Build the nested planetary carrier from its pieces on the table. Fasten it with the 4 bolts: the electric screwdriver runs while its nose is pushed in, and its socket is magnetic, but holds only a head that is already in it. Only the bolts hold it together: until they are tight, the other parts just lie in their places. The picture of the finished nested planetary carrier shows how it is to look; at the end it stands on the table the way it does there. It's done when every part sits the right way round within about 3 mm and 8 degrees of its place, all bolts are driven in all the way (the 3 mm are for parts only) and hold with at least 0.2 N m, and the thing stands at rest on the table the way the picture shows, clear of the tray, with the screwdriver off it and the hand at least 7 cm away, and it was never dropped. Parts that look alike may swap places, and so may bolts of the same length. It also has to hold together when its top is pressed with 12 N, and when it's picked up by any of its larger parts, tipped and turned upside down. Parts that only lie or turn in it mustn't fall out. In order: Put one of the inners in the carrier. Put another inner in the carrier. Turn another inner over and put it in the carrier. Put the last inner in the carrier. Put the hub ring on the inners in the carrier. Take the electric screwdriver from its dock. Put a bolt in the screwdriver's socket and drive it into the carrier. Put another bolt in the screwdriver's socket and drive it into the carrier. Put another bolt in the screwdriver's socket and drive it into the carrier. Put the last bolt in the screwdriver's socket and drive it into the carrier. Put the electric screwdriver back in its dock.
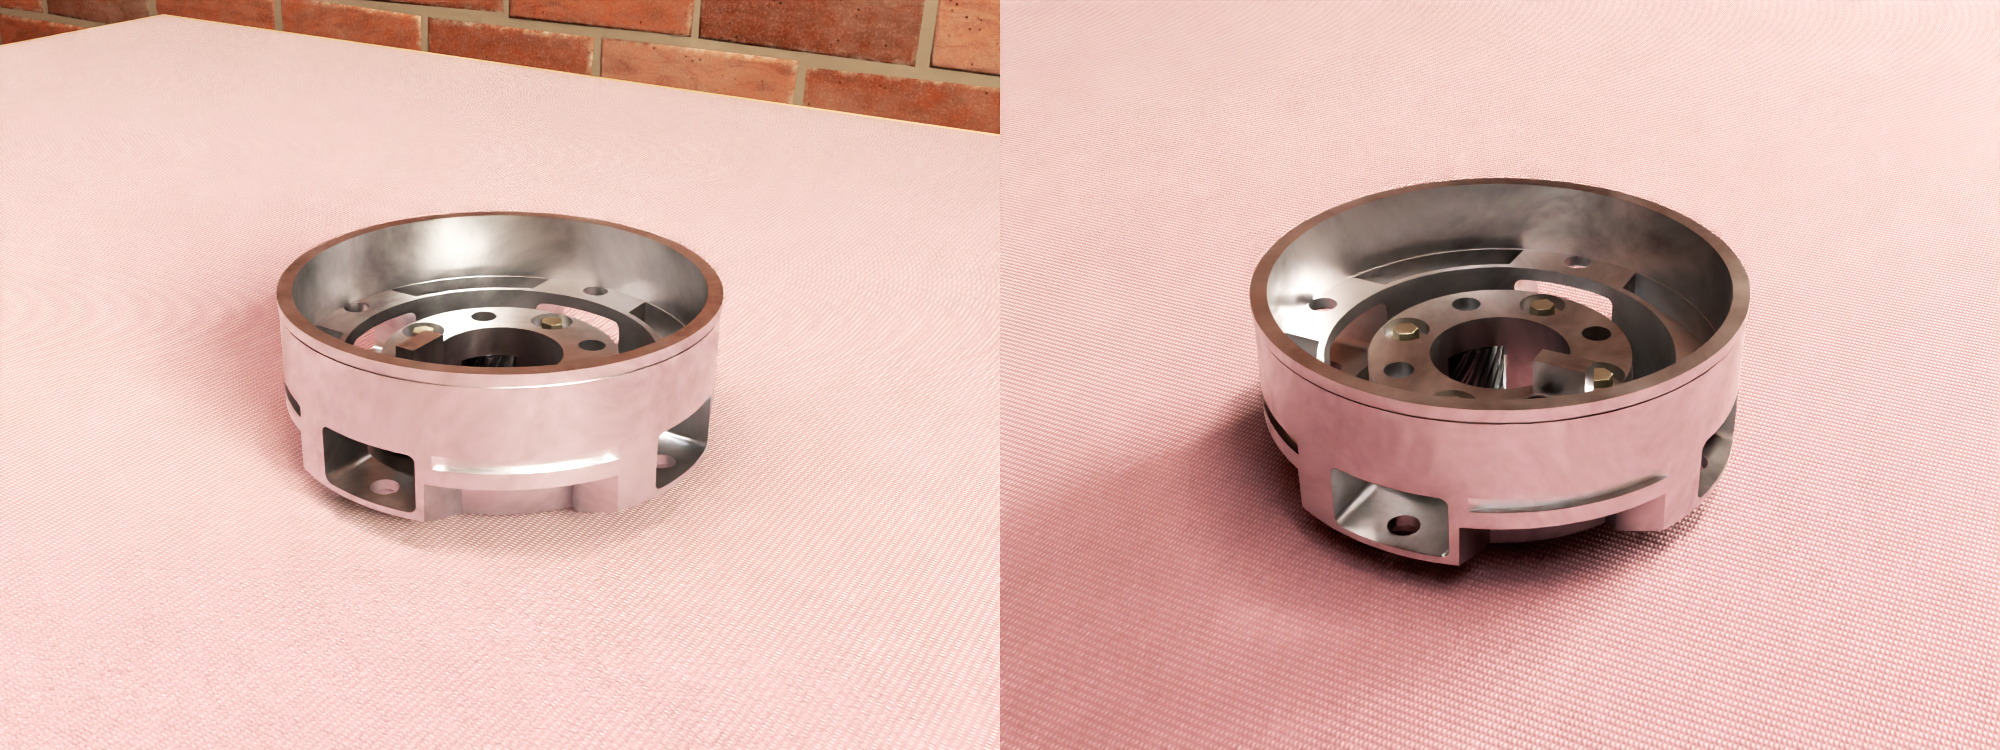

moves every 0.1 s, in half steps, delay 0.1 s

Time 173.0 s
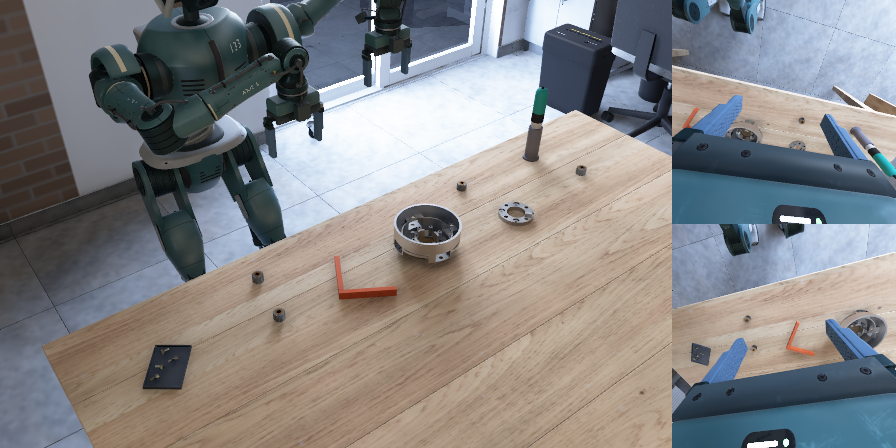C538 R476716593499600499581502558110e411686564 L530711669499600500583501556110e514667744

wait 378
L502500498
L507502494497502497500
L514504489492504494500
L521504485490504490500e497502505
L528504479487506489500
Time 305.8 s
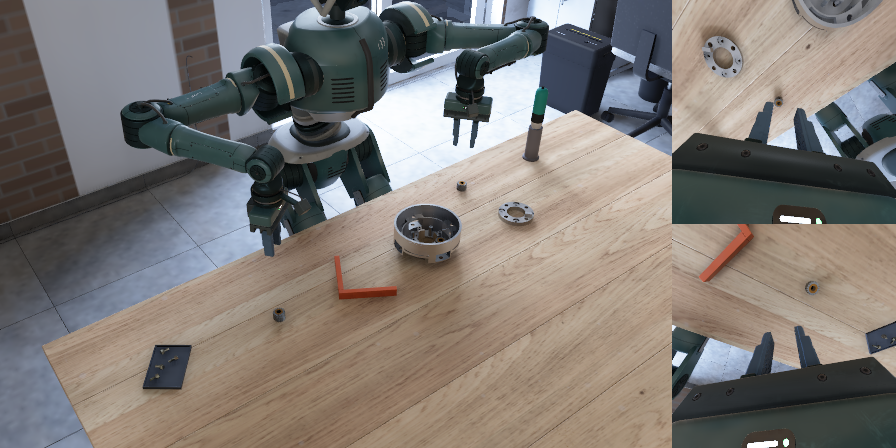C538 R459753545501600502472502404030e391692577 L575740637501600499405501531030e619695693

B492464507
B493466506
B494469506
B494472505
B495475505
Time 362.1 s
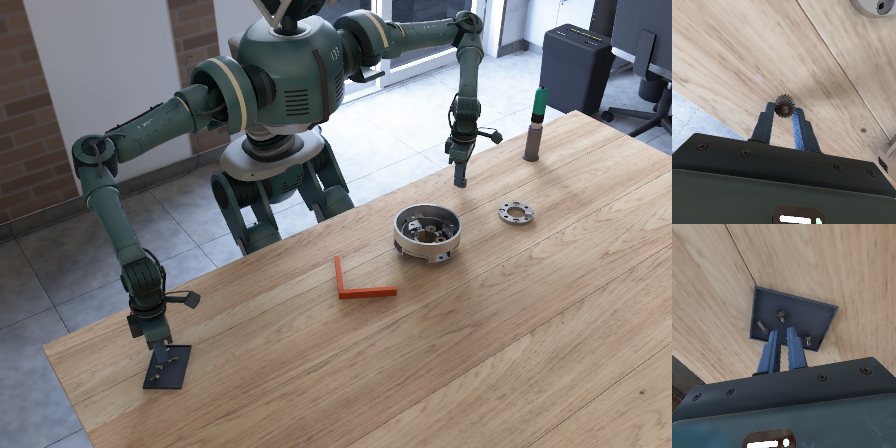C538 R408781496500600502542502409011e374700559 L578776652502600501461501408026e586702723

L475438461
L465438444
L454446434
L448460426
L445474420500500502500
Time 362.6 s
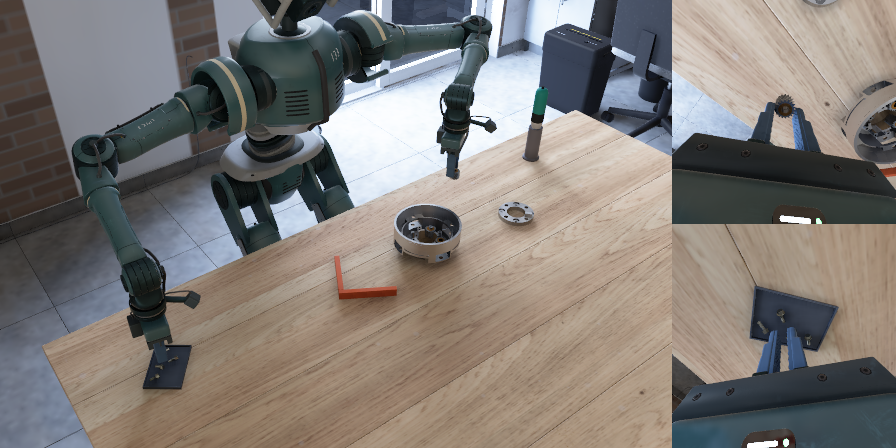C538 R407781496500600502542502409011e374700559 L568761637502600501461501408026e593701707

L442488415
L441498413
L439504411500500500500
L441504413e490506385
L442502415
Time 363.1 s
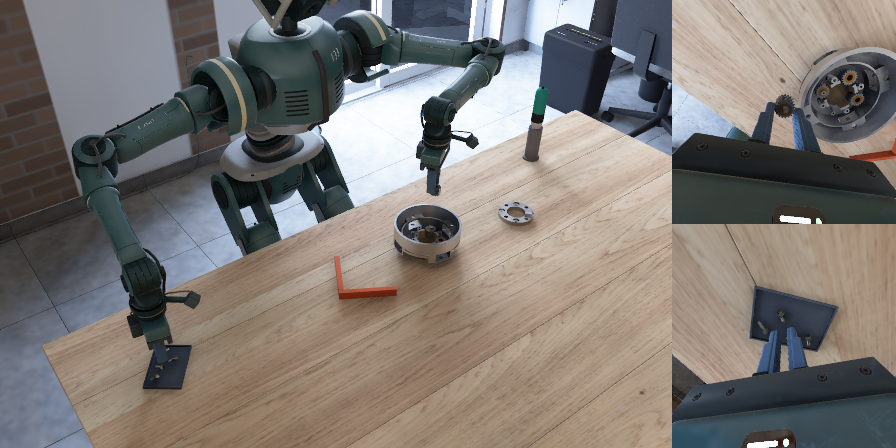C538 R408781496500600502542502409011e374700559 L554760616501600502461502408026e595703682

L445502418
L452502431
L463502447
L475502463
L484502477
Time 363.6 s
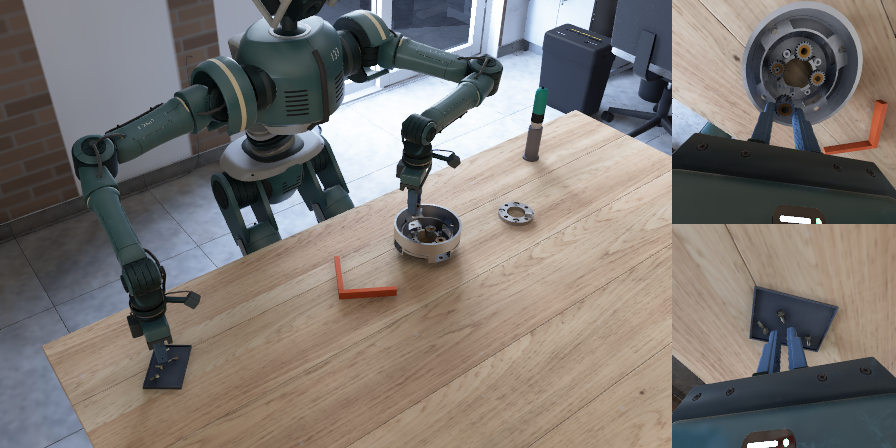C538 R408781496500600502542502409011e374700559 L542761598501600502461502408026e589705658

hold
hold
hold
hold
L500500500
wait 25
L500508500
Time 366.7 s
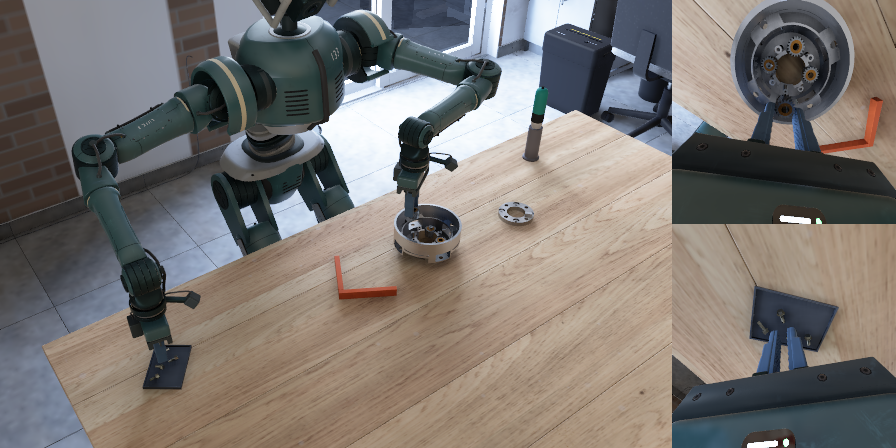C538 R408781496500600502542502409011e374700559 L541761596501600501461502408026e588705655

L500518500
L500534498
L500546498
L500546498
L500534500
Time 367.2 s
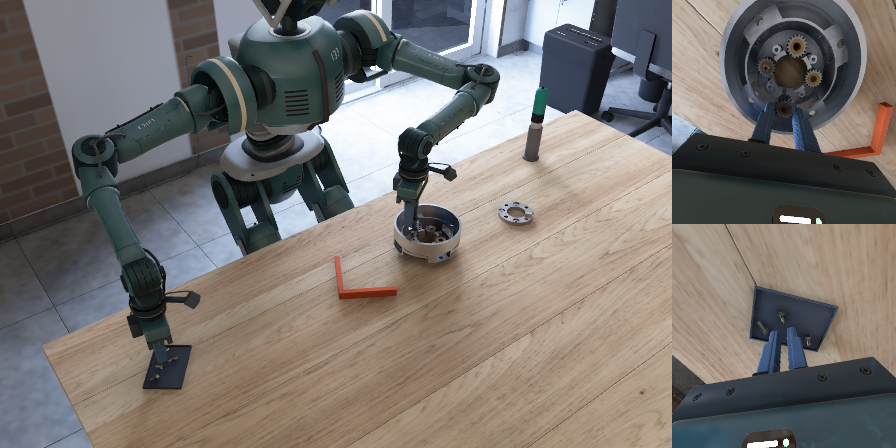C538 R408781496500600502542502409011e374700559 L541770596501600501461502408026e587710654

L500516500498500498500
hold
L500500500
L500500500500500500490
hold
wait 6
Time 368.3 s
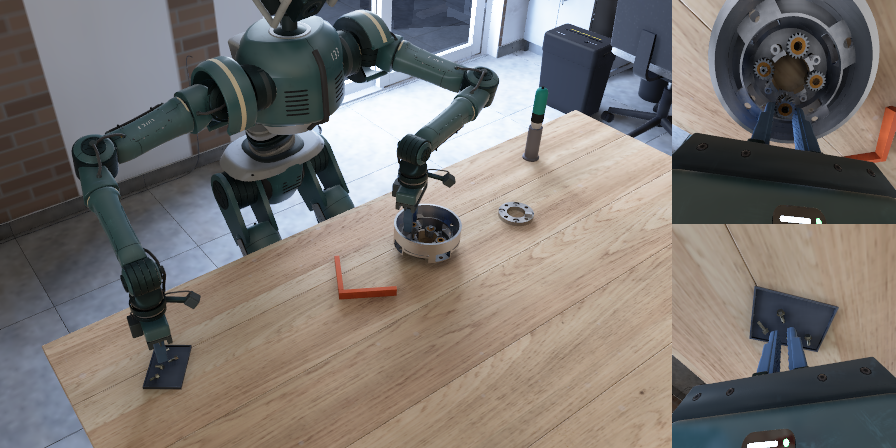C538 R408781496500600502542502409011e374700559 L540772596502600500461501408026e587711655

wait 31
L502502500500498500500
L502504502
L500506502500498500500
L500506500500498500500
L500506500500498500500
L500506500500496500500
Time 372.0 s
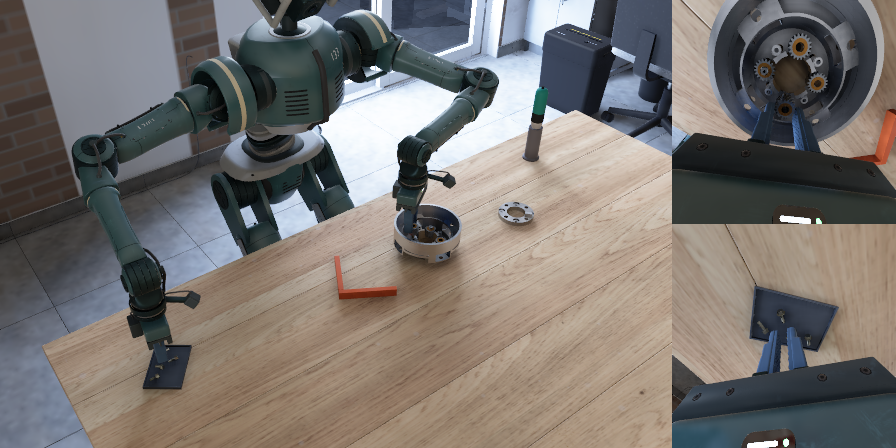C538 R407781496500600502542502409011e374700559 L541774596501600501463501407026e587712655

L500506500
L500504500
L500504500500498500500
L500504500
L500502500500498500500
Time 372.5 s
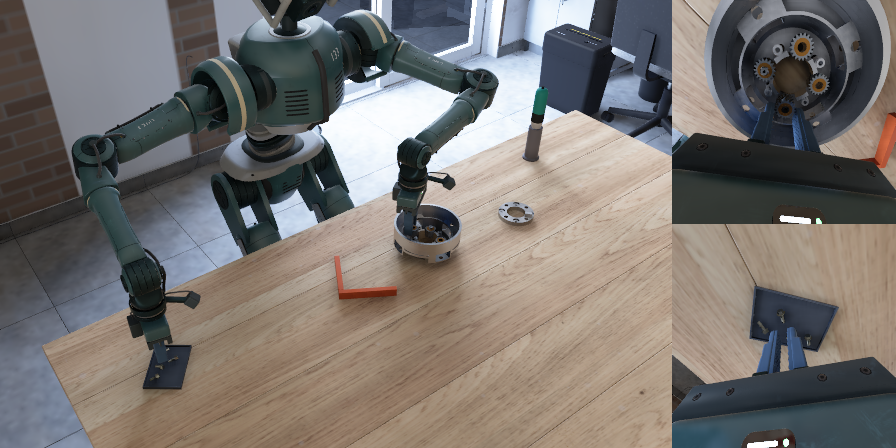C538 R407781496500600502542502409011e374700559 L540775596501600500465501406026e586712655

hold
hold
hold
Le495522505
hold
hold
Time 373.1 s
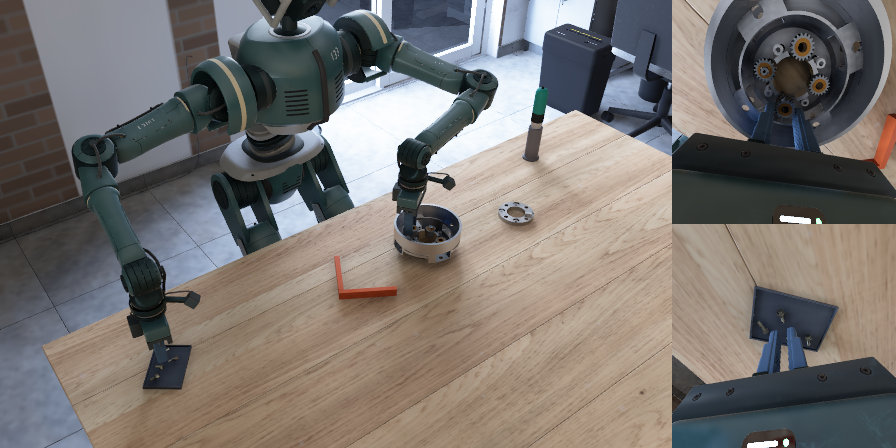C538 R408781496500600502542502409011e375700559 L540775596501600501465501406026e586715656

hold
hold
L500500500
L500502500
L500504500
L500508500
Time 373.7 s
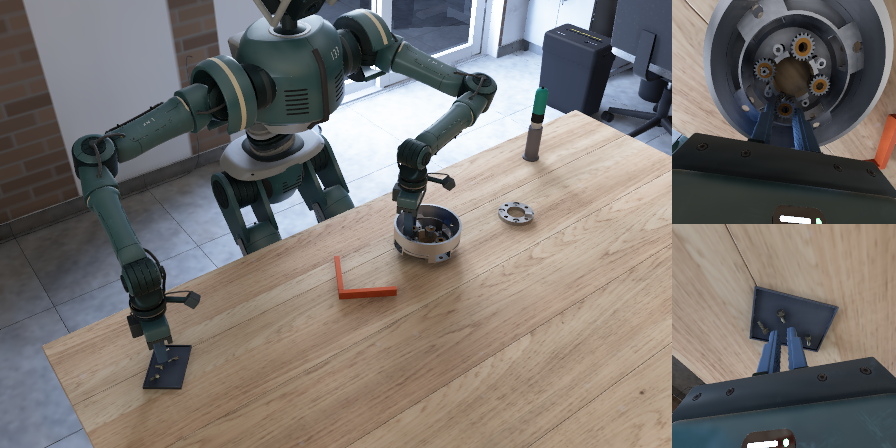C538 R408781496500600502542502409011e375700559 L540776596501600500465501406026e586715656

L500510500
L500510500
L500510500
L500512500
L500512500
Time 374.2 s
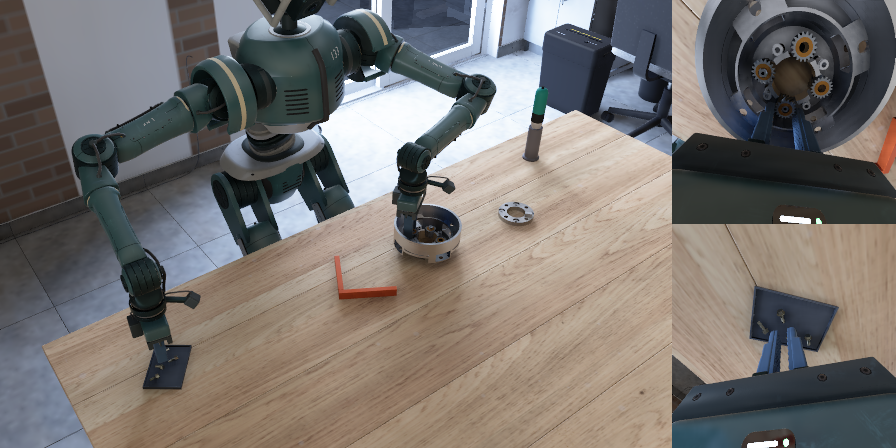C538 R408781496500600502542502409011e375700559 L541779596501600500465501406026e585717656

L500510500
L500508500
hold
L500504500
hold
L500500500
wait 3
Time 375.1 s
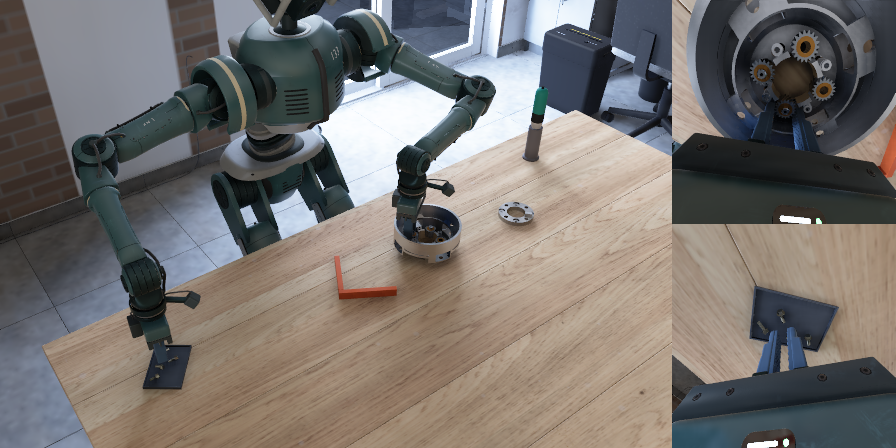C538 R407781496500600502542502409011e375700559 L540780596501600500465501406026e585717656

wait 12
L500500500500500500514
L502500500500500500504
hold
hold
L500498500
L500494500
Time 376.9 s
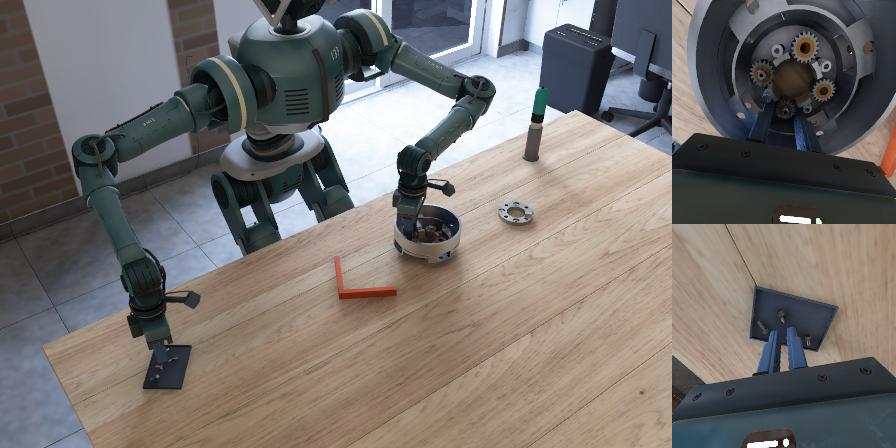C538 R408781496500600502542502409011e375700559 L541780596501600500465501406030e585717656

L500486500
L500476500
L502462502
L509450504500502500500
L520444508502506500540
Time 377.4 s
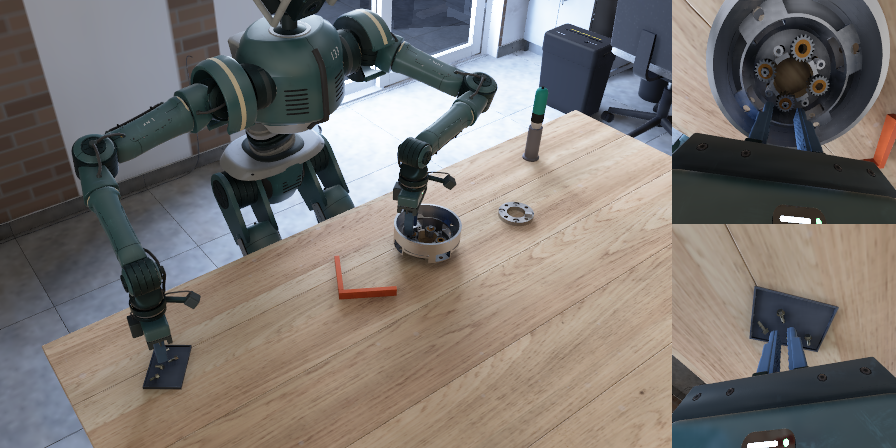C538 R407781496500600502542502409011e375700559 L542772596502600500465501406030e587714656

L536448514502510500540
L556458520500514500540
L576472528500520500540
L590486533500524500540
L596496536500526500540
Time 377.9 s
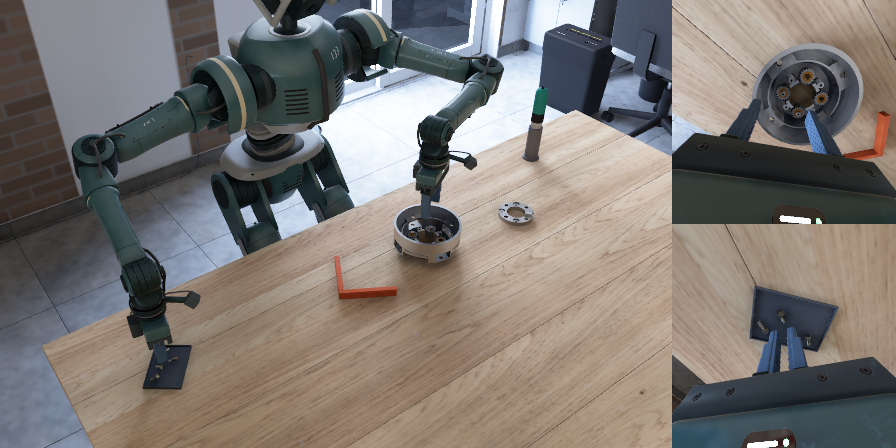C538 R408781496500600502542502409011e375700559 L558762603502600500451501413072e592707669

L598502535500526500500
L596506534500526500500
L592512535502524500500
L587518531502524500500
L587524530500524500500
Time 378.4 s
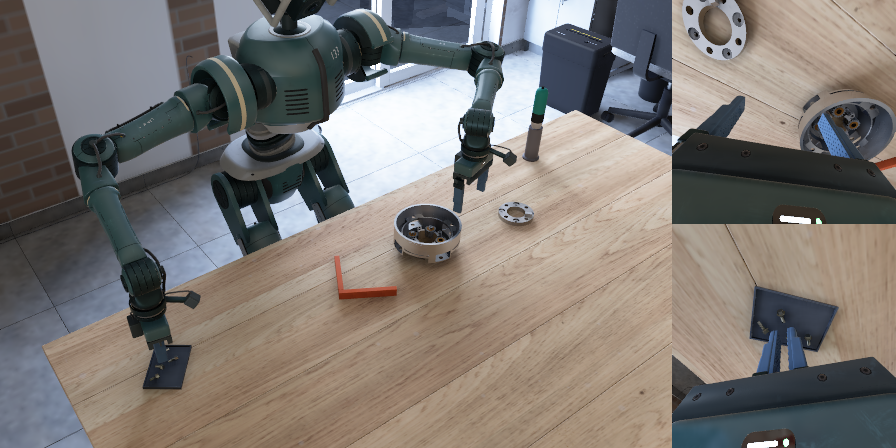C538 R408781496500600502542502409011e375700559 L581764611501600501434501425103e594706682

L582528528500522500500
L582530528500522498500
L580528529500522498500e501496522
L576526526500520500500
L565520522500516500500
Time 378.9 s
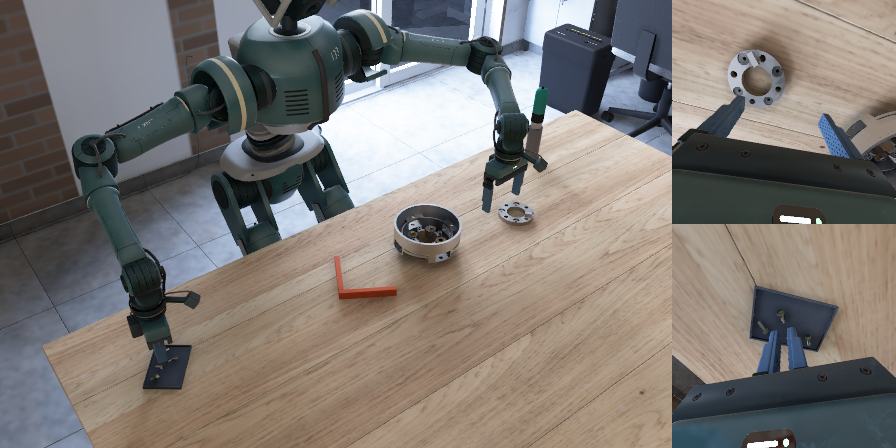C538 R407781496500600502542502409011e374700559 L603771619501600500420501440103e595706690

L547516516500514500500
L531512511500510498500
L518508506
hold
L502500502
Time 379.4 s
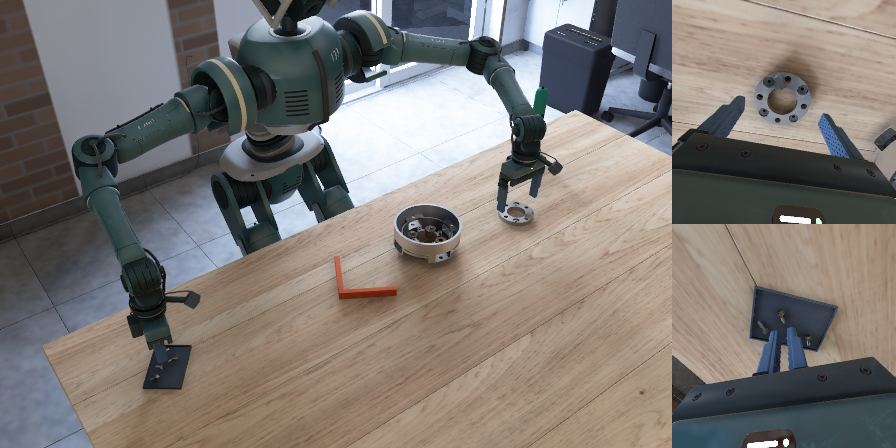C538 R407781496500600502542502409011e374700559 L612775623502600500415501447103e594707692

hold
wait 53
L500502500
L500506500
L500514500
L500522500
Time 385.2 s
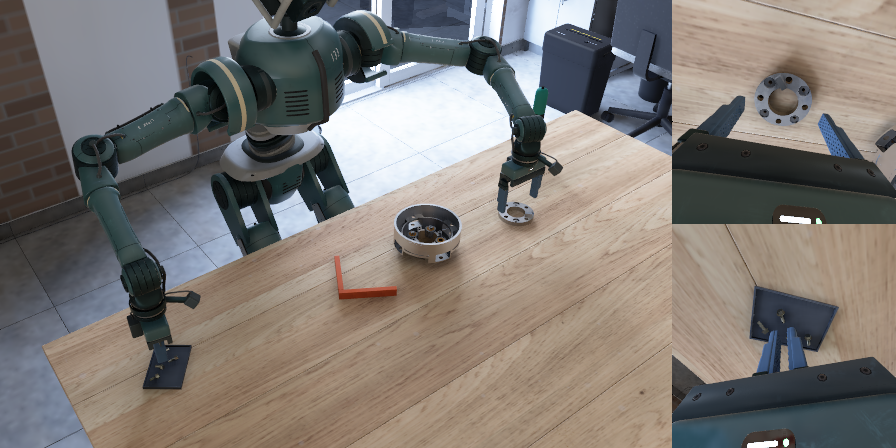C538 R407781496500600502542502409011e374700559 L612776623502600500415501447103e594707692

L502528500
L502532500500502500500
L502530500
L502522500
L502512500
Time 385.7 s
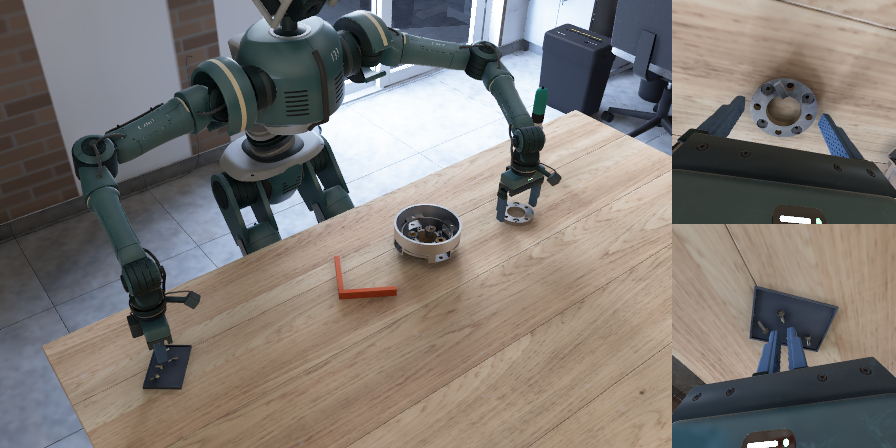C538 R408781496500600502542502409011e374700559 L613783623502600500415501448103e594710691

L500506500
hold
hold
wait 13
L500500500500500500476
hold
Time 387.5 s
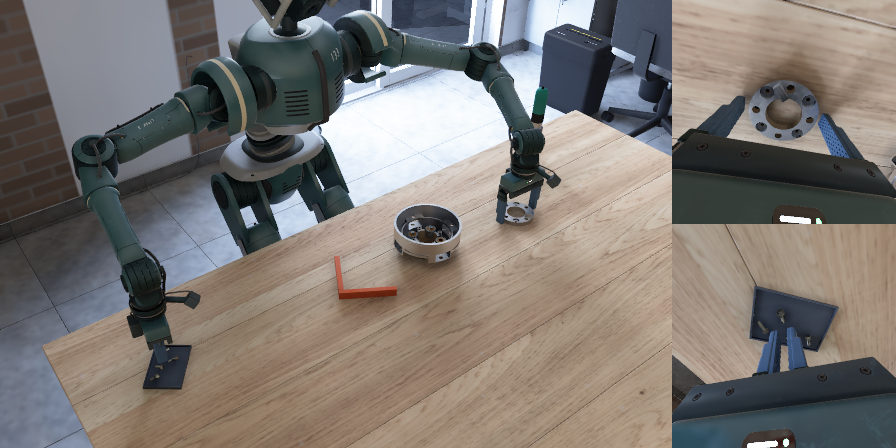C538 R408781496500600502542502409011e374700559 L613784623502600500415501448103e594710690

hold
hold
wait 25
L500494500
L500486500
L498472498500502500500
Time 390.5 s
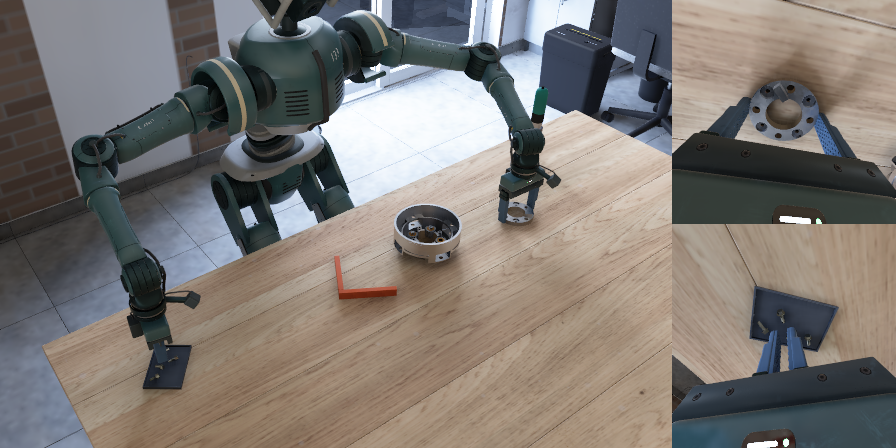C538 R408781496500600502542502409011e374700559 L613783623502600500415501448089e594710691

L490458494500506500500
L479442488500514500500
L468432485500520502500
L452434478500528502500
L436442471500534500500
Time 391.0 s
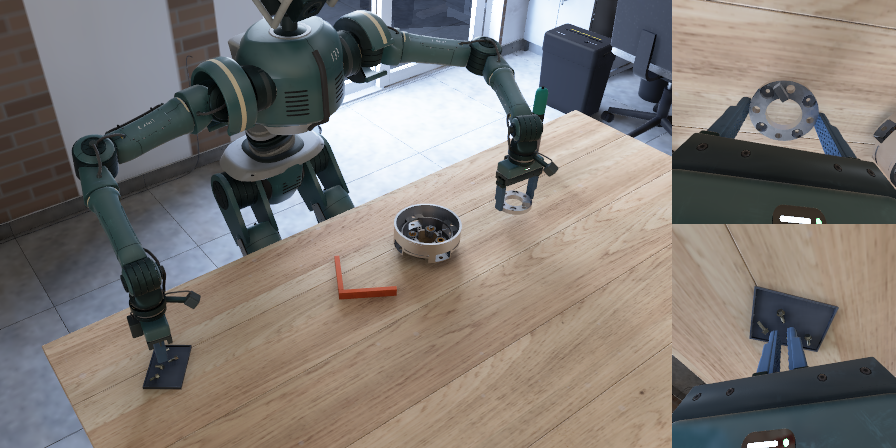C538 R408781496500600502542502409011e374700559 L609772621501600500410501455089e595706691

L424458464500538500500
L415472458500538500500e501488461
L410488455500538502500
L403498454500540500500
L401504453500540500500
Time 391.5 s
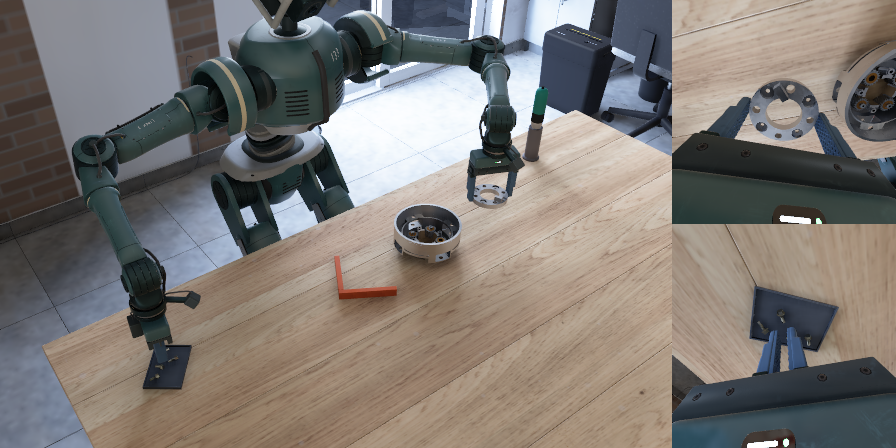C538 R408781496500600502542502409011e374700559 L587762610501600499400501491089e595704680

L399504453500540500500
L401502453500538502500
L404502456498538502500
L417504461498534500500
L431504468500528500500
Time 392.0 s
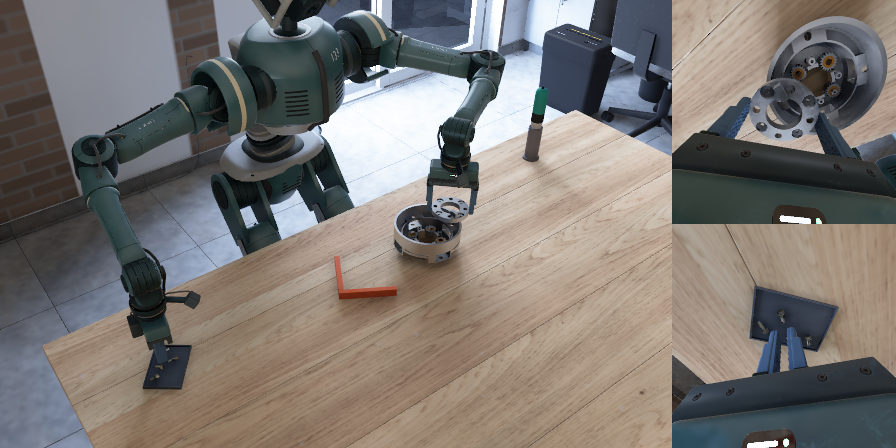C538 R408781496500600502542502409011e374700559 L562763597501600499404501527089e591706663

L454502478500518500500
L470500486500512500500
L487500495
hold
hold
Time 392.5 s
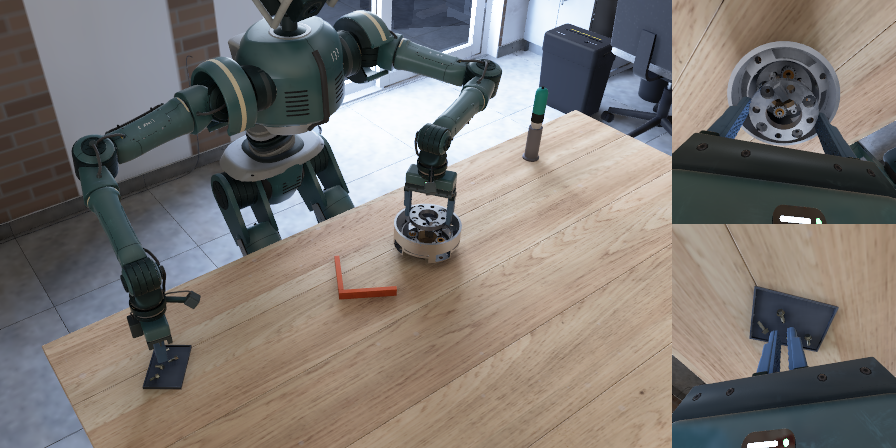C538 R408781496500600502542502409011e374700559 L553763592501600499408501539089e588706656

hold
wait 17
L500504498
L500510498
L500520500
L500530500498500502500
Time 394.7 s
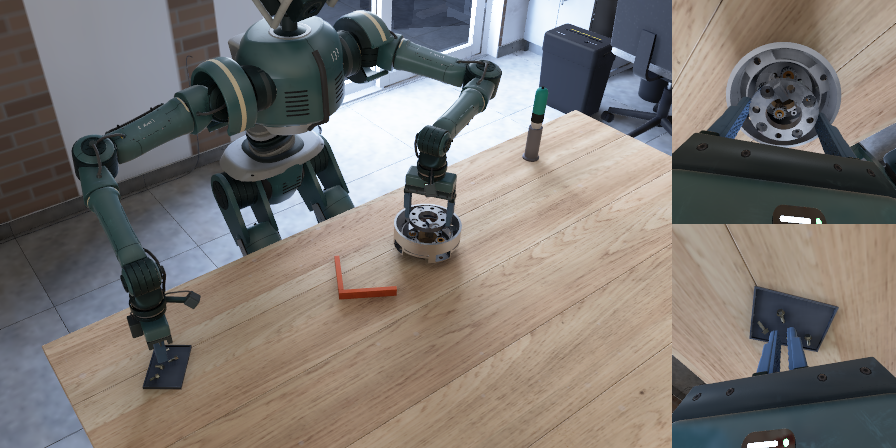C538 R408781496500600502542502409011e374700559 L553765592501600499408501539089e588707656

L500536498
L502536498
L502528498
L500518500
L500508500
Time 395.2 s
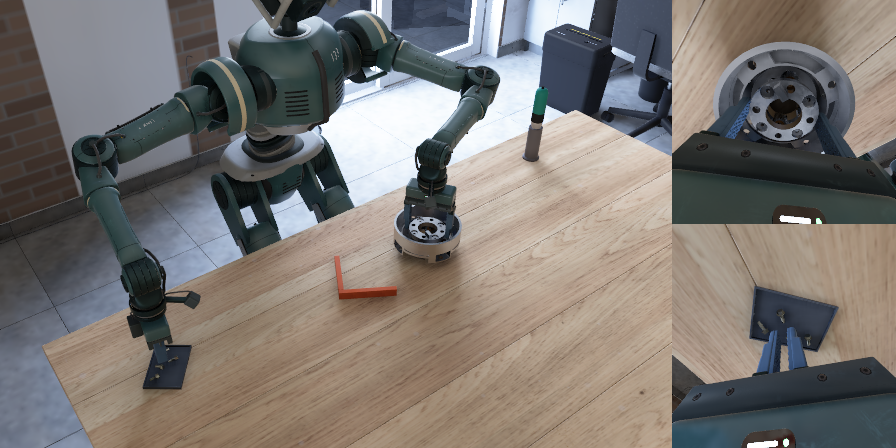C538 R408781496500600502542502409011e374700559 L554774592500600498408500539089e588712657

hold
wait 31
L500500500
L500504500
L498506502
L498508502
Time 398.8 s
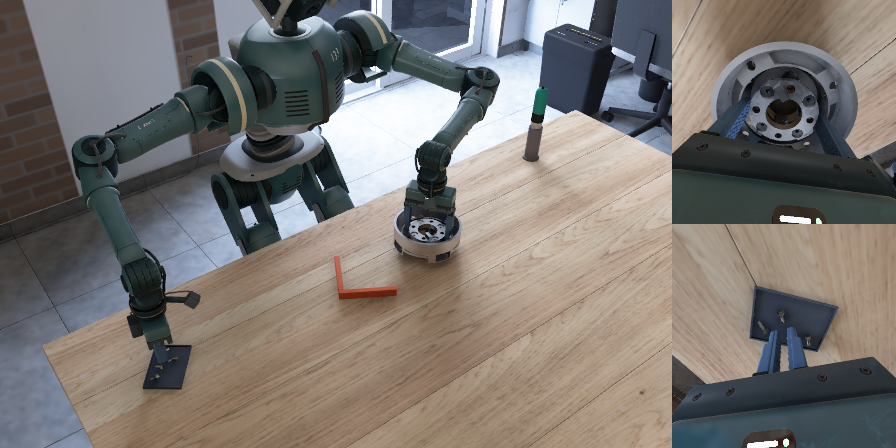C538 R408781496500600502542502409011e374700559 L554775592500600498408500539089e587712657

L500506500
L500508500
L500508500
L500508500
L500506500
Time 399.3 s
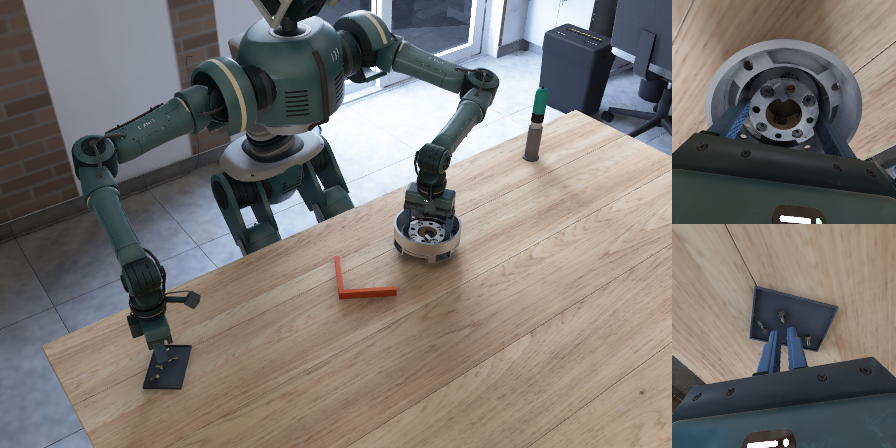C538 R408781496500600502542502409011e374700559 L553776592500600498408500539089e587713657

L500506500
hold
hold
hold
hold
L500506500
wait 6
Le495522505
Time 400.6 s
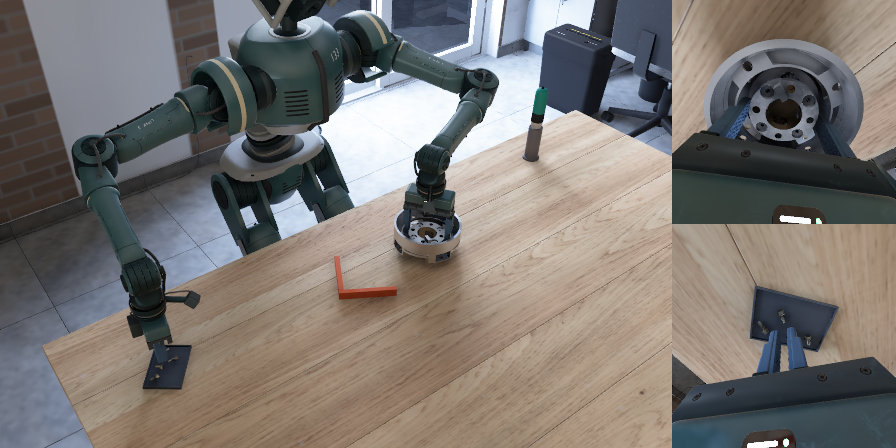C538 R407781496500600502542502409011e374700559 L553777592500600498408501539089e587713657

hold
hold
hold
hold
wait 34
L500506500500498500514
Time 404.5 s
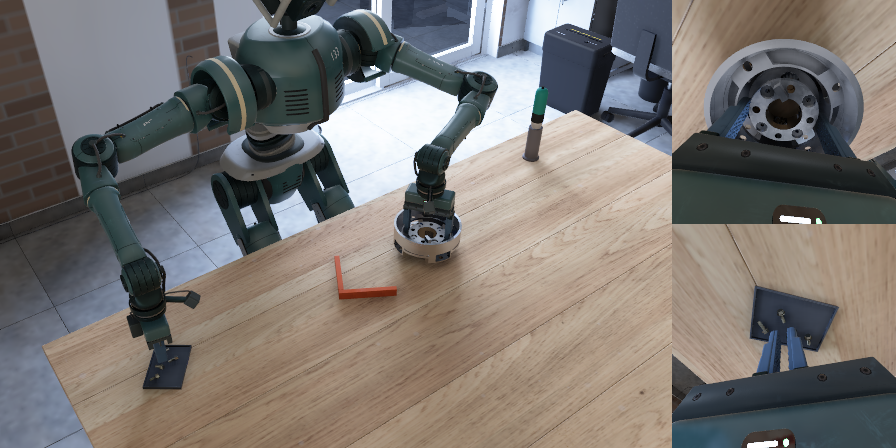C538 R407781496500600502542502409011e375700559 L553777592500600498408501539089e587715657

L500506500500498500504
hold
L500496500
L500486500
L500474500
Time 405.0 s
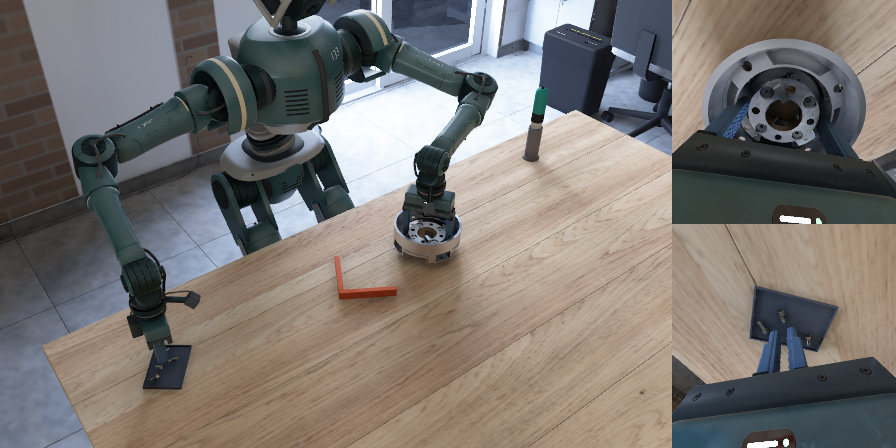C538 R408781496500600502542502409011e374700559 L553777592500600498408501538093e587715657

L503460503500502500500
L508442508
L516428517500504500472
L523420528500506500500
L531416538500508500500
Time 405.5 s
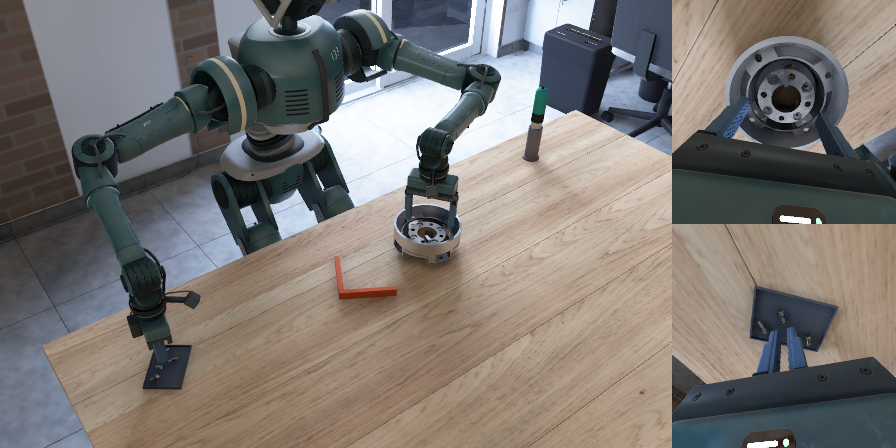C538 R407781496500600502542502409011e375700559 L556763595500600497409501540085e590708661

L537416545500510500500
L542418550502512500500
L545418553502512500500
L547418553502512500500
L547420553502512500500
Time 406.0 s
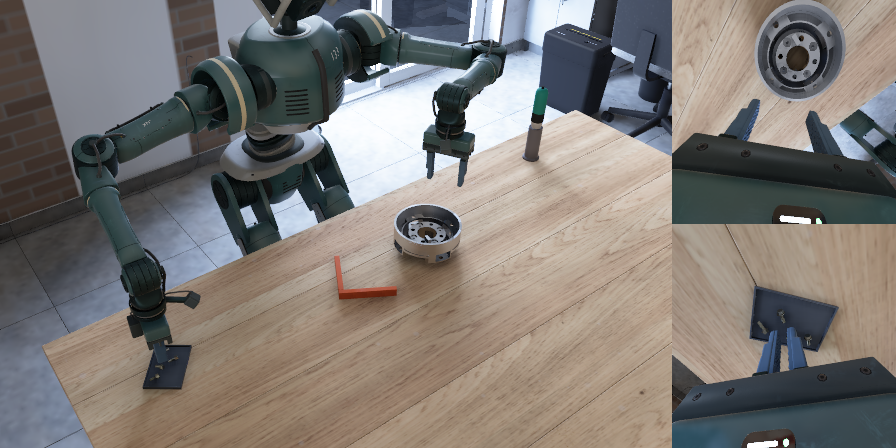C538 R408781496500600502542502409011e375700559 L565742606500600497412502548065e594699673

L547422553502512500500
L550430556500512500500
L555444561500512500500e499464570
L558460567502512500500
L563476570502510500500
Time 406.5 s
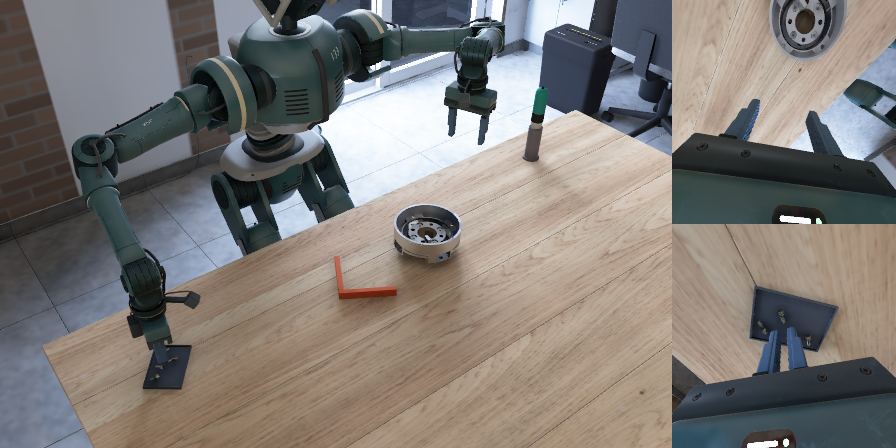C538 R408781496500600502542502409011e375699559 L580722622500600497419502559065e595689694

L566492575502510502500
L572498580500512500500
L572502582500512500500
L572506582502512500500
L570506583502512500500
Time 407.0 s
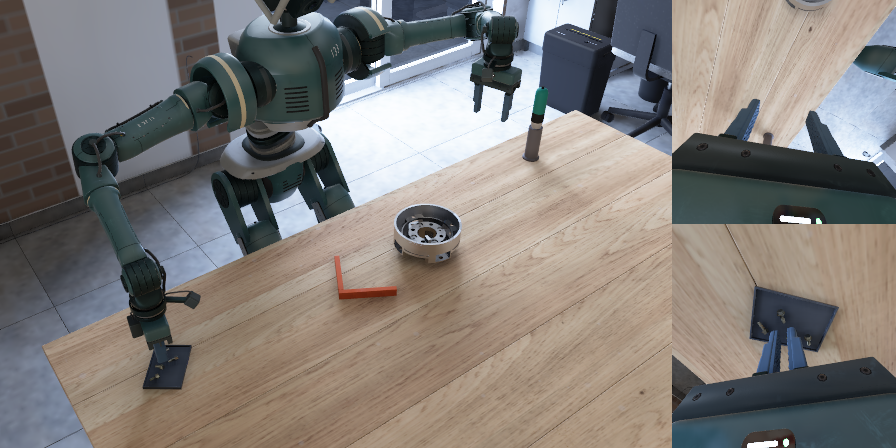C538 R408781496500600502542502409011e375699559 L596720641500600498425501566065e591691711

L570506583500512498500
L570506581500512498500
L570506581502512500500
L569504579502512500500
L564504576502510500500e482510529
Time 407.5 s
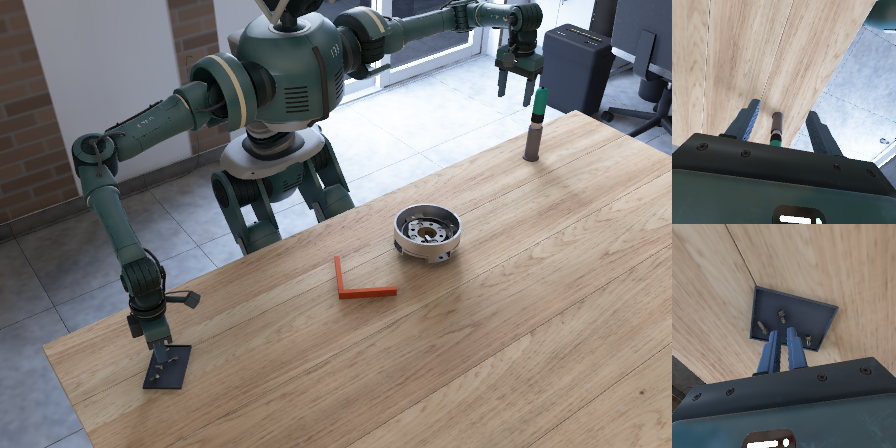C538 R408781496500600502542502409011e375699559 L616722664499600498433501575065e583692729

L562506572500510498500
L561506568500510498500
L561506568502510500500
L555506563502510500500
L545506553500508500500
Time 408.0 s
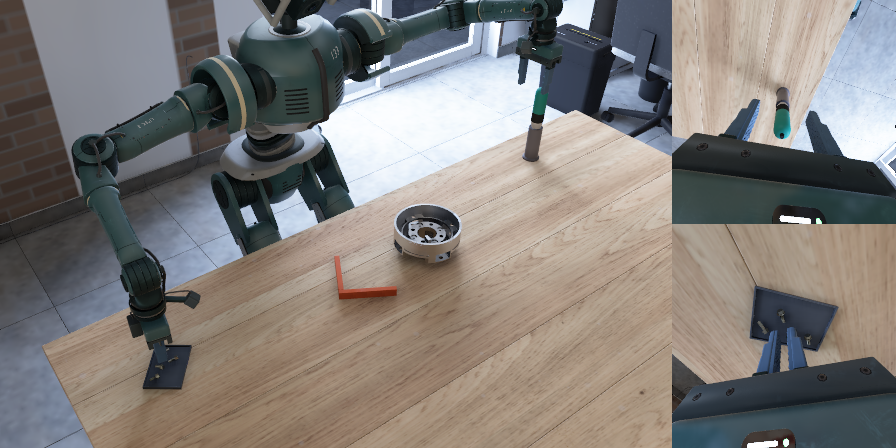C538 R407781496500600502542502409011e375700559 L632724683499600499441501580065e580693733

L536504541500506498500
L525504527
L514502515502502500500
hold
hold
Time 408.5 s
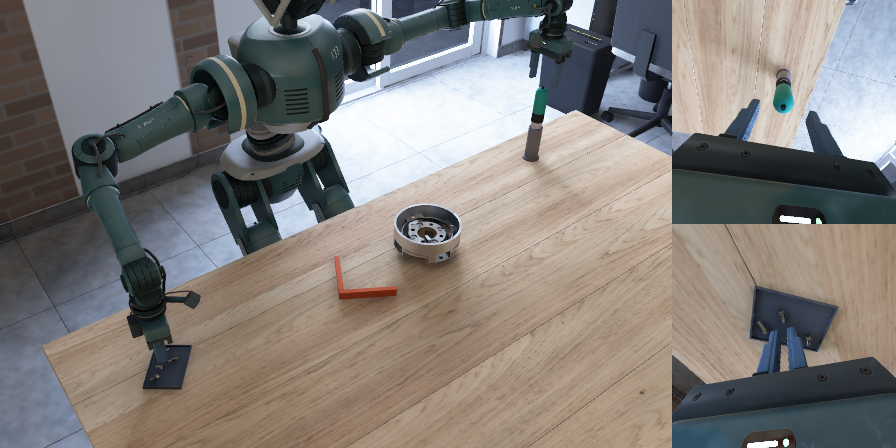C538 R408781496500600502542502409011e375700559 L639724691499600498444501583065e580693733

hold
hold
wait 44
L500500500500500500490
L502506500
L502514500
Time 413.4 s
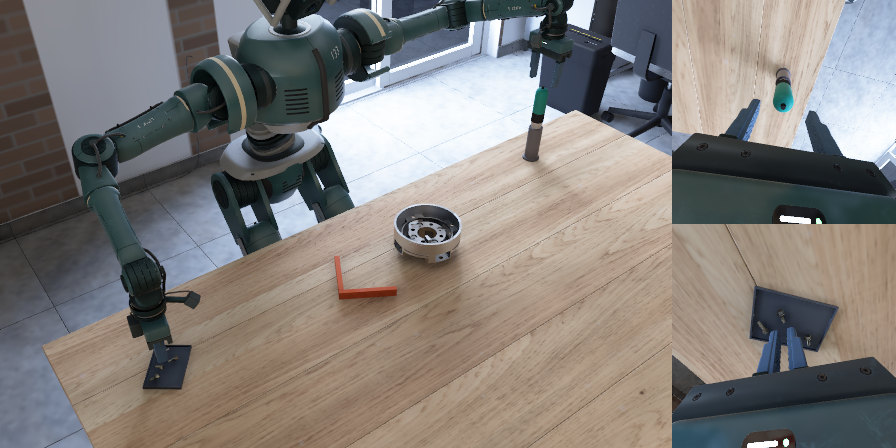C538 R408781496500600502542502409011e375700559 L639724691499600499444501583056e580693733

L502532502500500498500
L504550501
L502564502
L502572500498502500500
L500564500
